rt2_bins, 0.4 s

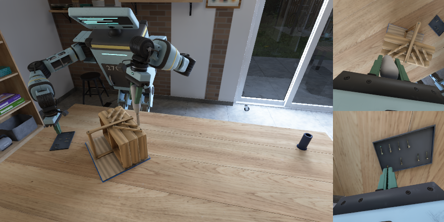R 538 -233 794, 0 0 -100, 94 35 0, 2. L 601 297 1107, 19 -17 -97, -65 -76 0, 33. Base. Camera 1211 565 1468, -82 -18 -54, -21 98 0

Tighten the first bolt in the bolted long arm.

0 128 128 128 128 128 128 245 128 129 126 128 128 128 255 128 128 128
